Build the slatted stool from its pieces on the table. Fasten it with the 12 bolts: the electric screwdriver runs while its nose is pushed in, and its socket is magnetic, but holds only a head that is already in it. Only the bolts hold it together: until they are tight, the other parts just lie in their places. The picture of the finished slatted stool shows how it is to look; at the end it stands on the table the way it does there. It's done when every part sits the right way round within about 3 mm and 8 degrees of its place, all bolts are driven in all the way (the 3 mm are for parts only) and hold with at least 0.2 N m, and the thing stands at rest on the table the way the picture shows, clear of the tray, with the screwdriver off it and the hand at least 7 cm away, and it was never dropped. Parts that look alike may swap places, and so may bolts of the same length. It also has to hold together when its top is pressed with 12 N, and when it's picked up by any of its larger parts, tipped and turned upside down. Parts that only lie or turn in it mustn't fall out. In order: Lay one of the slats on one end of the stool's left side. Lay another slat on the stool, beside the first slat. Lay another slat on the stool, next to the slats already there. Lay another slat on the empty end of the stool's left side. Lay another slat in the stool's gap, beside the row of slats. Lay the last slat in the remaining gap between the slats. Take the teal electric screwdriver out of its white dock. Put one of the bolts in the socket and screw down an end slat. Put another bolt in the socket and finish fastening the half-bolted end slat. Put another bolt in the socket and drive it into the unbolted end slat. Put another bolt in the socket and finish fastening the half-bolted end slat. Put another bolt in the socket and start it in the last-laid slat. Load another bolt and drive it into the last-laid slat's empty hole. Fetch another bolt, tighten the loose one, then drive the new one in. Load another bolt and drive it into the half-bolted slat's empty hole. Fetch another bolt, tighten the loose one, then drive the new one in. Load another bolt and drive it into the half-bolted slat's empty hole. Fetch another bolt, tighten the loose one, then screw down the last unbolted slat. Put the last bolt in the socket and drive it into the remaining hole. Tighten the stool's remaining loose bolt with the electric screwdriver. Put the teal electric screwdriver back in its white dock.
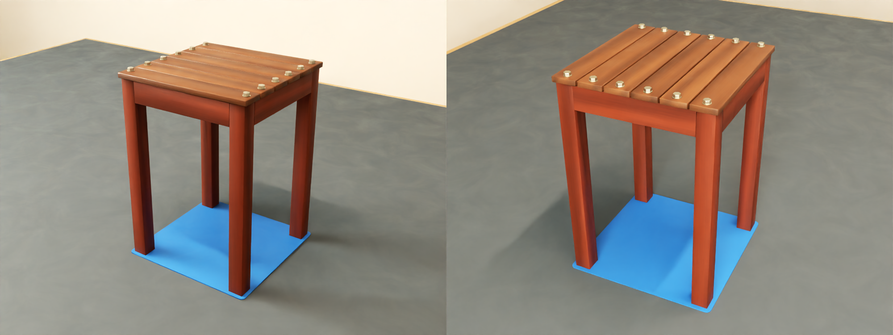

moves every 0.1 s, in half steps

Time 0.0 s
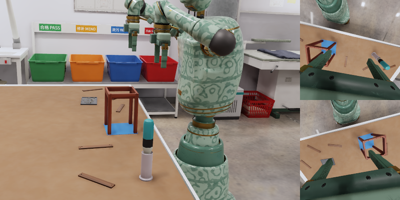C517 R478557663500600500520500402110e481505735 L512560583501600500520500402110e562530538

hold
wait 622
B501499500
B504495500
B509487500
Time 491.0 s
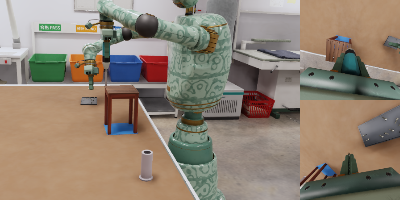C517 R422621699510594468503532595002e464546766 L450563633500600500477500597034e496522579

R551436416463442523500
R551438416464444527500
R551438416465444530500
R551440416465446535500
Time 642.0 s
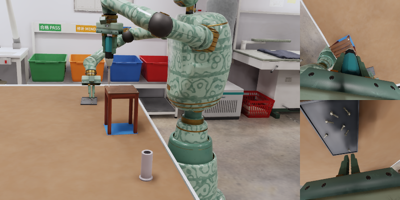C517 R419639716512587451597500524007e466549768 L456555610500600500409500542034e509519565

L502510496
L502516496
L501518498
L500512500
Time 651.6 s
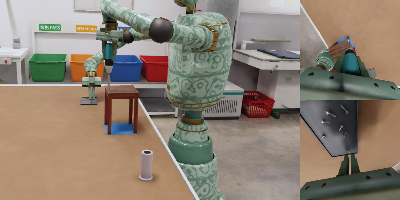C517 R419642715511587452598500522007e466551767 L456562610500600500409499542034e509524563

R501508494500502500500
R502508495500502500500
R502508495500502500500
R503510493500502500500
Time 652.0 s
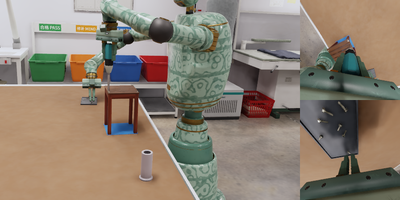C517 R420644714510587451598500520007e466552767 L456562610500600500409499542034e509524563

R501510494
R500508496
R502506496
R503506497
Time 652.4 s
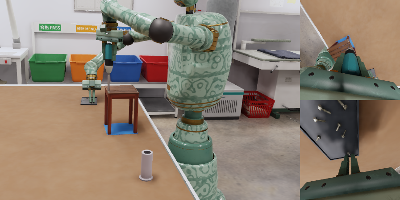C517 R420646713510587451598500520007e466553765 L456562610500600500409499542034e509524563

R503506497
R501506498
hold
hold
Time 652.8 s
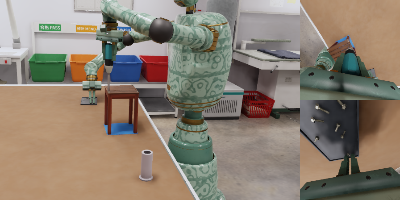C517 R420646713510587451598500520007e466554765 L456562610499600500409499542034e509524563

R501500498500500500493
hold
hold
hold
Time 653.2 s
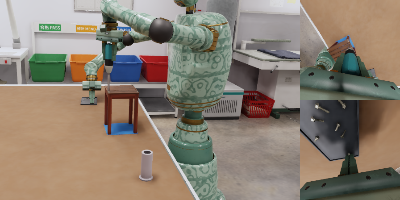C517 R420646712510587451598500520001e466554765 L456563610500600500409499542034e509524563

hold
hold
hold
hold
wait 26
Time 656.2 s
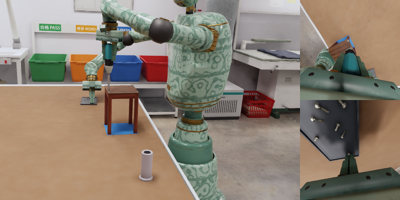C517 R420646712510587451598500520002e466554765 L456563610500600500409499542034e509524563

hold
hold
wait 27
R501498503
R500492504
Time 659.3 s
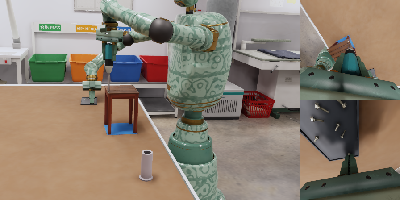C517 R420646713510587451598500520002e466554765 L456563610500600500409499542034e509524563

R499476506 L500502500
R499454506499498502500e499460517 L500500500
R502438496496488509500
R510430478492472518500
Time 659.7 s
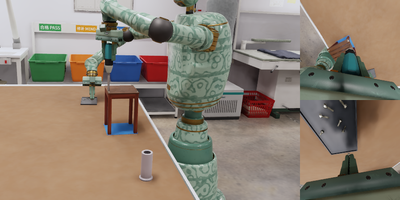C517 R420638713509587451597503523002e466547769 L456562610500600500409500542034e509524563

R520430456487456529500
R529432436480442539500
R536434424477432547500
R539436419477430551500
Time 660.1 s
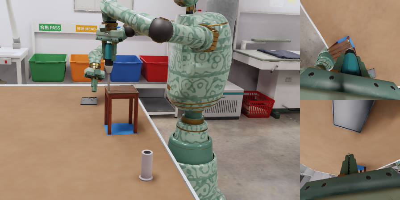C517 R425624701507582443577532556002e467541774 L456562610500600500409500542034e509524563

R540438417478430554500
R537438418477432556500
R536438420478434558500
R535438422477434560500
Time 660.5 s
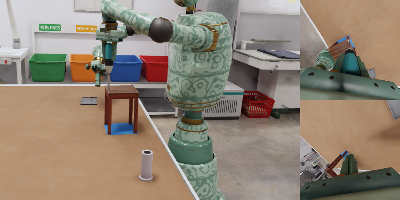C517 R433611684505575434522563574002e468539774 L456562610500600500409500542034e509524563

R536436420478436563500
R533436421478438564500
R534438419479440567500
R536442420479442567500
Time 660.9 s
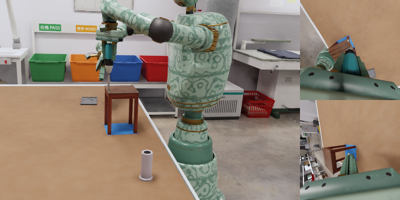C517 R440598667504567426458568559002e466539771 L456562610500600500409500542034e509524563

R538450416480446568500
R541466413480448570500e480498456
R543482410481448572500
R543498410481450572500
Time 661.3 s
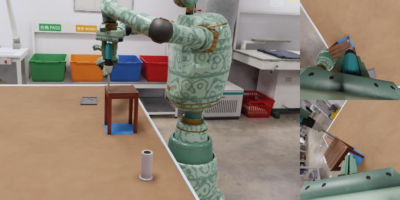C517 R448591649503558418412540525002e462538762 L456562610500600500409500542034e509525563

R540508417483458567500
R533520432485468553500
R524524452491478535500
R512528473496490518500
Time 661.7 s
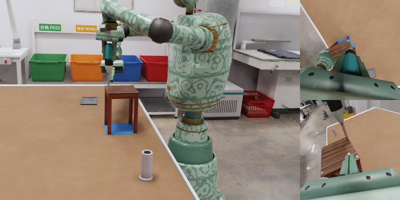C517 R456594634503550413400503498002e459541750 L456562610500600500409500542034e509525563

R502524490499498506500
R501516498
R499508502
hold
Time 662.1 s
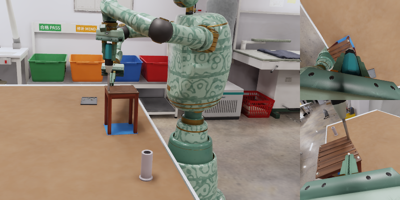C517 R456596633503549413400499497002e459543748 L456562610500600500409500542034e509525563

hold
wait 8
L501498498
L501492498
L502482501500502500500
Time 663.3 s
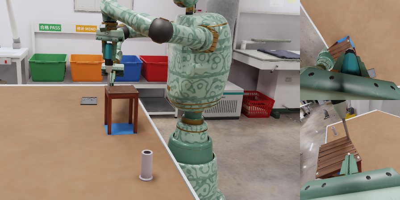C517 R456596633503549413400500496002e459543748 L456562609500600501410500543034e509525563

L501468507498506499500
R499504502 L497462525498522499500
R499500502 L495464546500542500500
R498492504 L491470568500566500500
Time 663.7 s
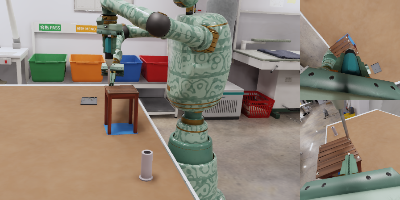C517 R456596633503550413400500497002e459543748 L455555616500600500421500561034e507519567

R499482506503498499500 L487476586501584503500
R493482521506494501500e502476514 L488482595499592502500
R486490540513490501500 L490482596500594500500
R483502556516484503500 L493482593502592501500e465482568
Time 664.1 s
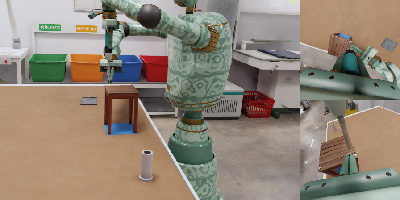C517 R454593638507555417400500492002e460540751 L452552636501600500476501597034e499513580

R483514567519480502500e510516542 L494486587502588501500
R486516560517480501500 L493490569500570500500
R489506543513486501500 L498488549502548501500
R497512525508492501500 L504498526502526501500
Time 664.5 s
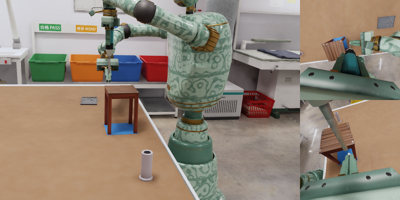C517 R451597650515563424402500480002e461542758 L452550649500600500521500598034e494509591

R497502507
hold
hold
hold
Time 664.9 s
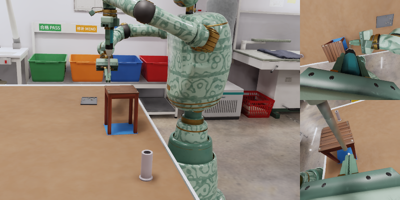C517 R451597650516564425402500479002e462542758 L451550650500600500522500597034e494509592

hold
hold
hold
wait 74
L502498501
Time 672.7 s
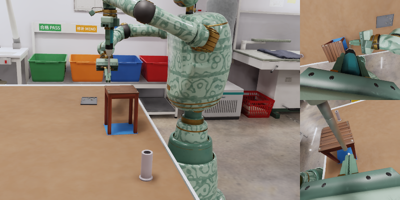C517 R451597650516564425402500479002e462542758 L451550650500600500522500597034e494509592

L500506500
L500518500
L500524500e494524495
L500524500
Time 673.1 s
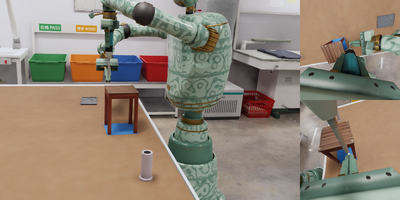C517 R451597650516564425402500479002e462542758 L451554650500600500522500597034e493512591

L502518501
L503510499
R502498501
hold
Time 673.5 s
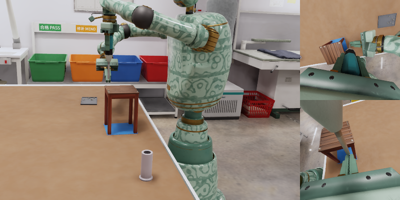C517 R451597650516564425402500479002e461542758 L451557649500600500522500597034e492514591

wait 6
L500498500
hold
L498498499
L501498498
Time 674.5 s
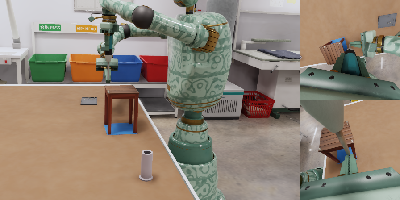C517 R451597650516564425402500479002e461542758 L450557649500600500522500597034e492514591

hold
L505498498
hold
L504498502
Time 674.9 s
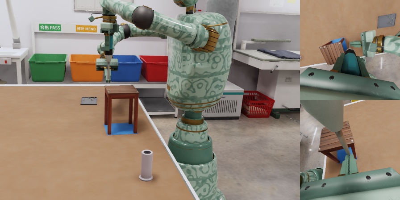C517 R451597650516564425402500479002e461542758 L451557649500600501522499597034e493515590

L503498503
hold
L501498503
L499498502
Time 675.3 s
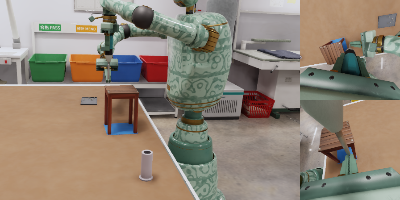C517 R451597650516564425402500479002e461542758 L451557649500600500522500597034e492514591

hold
hold
R502496501 L503498499502492501500
L503498499502470501500
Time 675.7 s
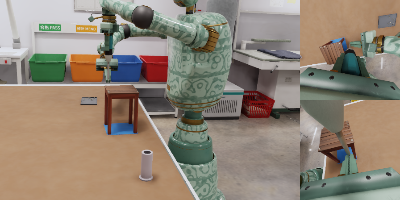C517 R451597650516564425402500479002e461542758 L450557650500600500520500598034e492514591

L502500501500450500500
L501502503500440500500
L501502503500444500500
L502502501500468500500
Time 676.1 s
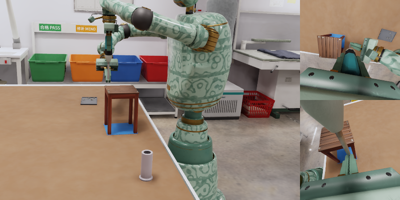C517 R451597650516564425402500479002e461542758 L450557650500600500482500598034e492516591

hold
hold
hold
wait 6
L502500501502484501500
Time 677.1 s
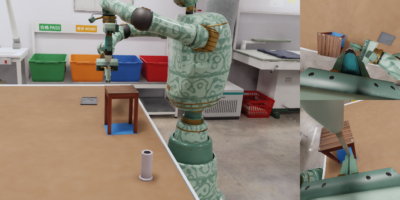C517 R451597650516564425402500479002e461542758 L450557649500600500478500597034e492516591

L502498501502460501500
L502498501500444500500
L502498501500438500500
L502498501502454501500
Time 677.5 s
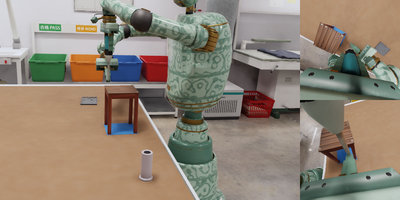C517 R451596650516564425402500479000e461542758 L450557649500600500445500583034e491518591

L502498501502478501500
L502496501
L502496501500500500500
hold
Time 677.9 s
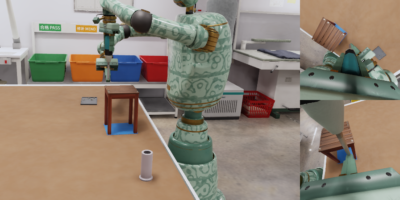C517 R451597650516564425402500479000e461542759 L450557649500600500437500578034e491518591

hold
hold
hold
hold
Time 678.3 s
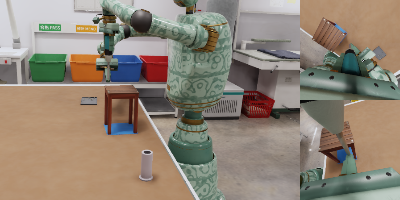C517 R451597650516564425402500479000e462542759 L450557649500600500437500578034e491518591

hold
hold
hold
hold
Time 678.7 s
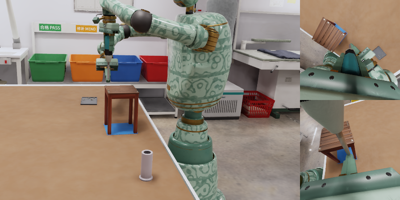C517 R451597650516564425402500479000e461542759 L450557649500600500437500578034e491518591

hold
hold
hold
hold
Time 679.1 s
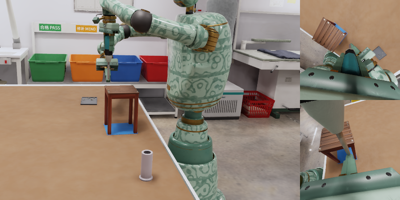C517 R451597650516564425402500479000e462542759 L450557649500600500437500578034e491518591

hold
hold
hold
hold
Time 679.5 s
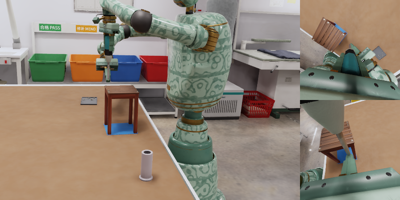C517 R451597650516564425402500479000e462542759 L450557649500600500437500578034e491518591

hold
hold
hold
hold
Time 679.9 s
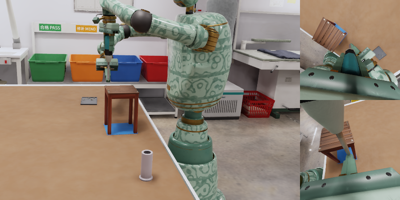C517 R451597650516564425402500479000e462542759 L450557649500600500437500578034e491518591

hold
R501498503
R498496510
R494500524505500502514
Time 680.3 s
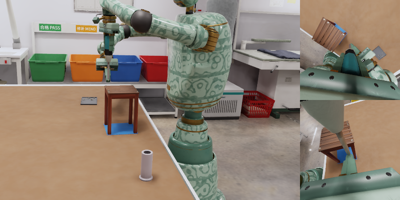C517 R450597651516564425402500479000e462542759 L450557649500600501437499578034e491518591

R487510544513498506507
R477522566521498512509 L503496497
R472536582529496518500 L504490500
R469548589537496521500 L511486494
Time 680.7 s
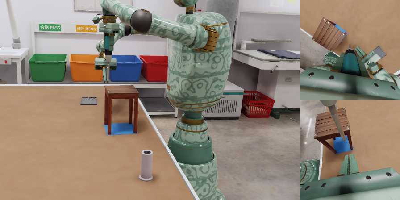C517 R446601663511575435403495477004e463537764 L450557649500600500437500578034e491518591

R468552591538494522500 L524486480
R465552592541494521500 L541486468
R464550594541494521500 L557490456
R464550595541492521500e500466491 L569492445e535512432
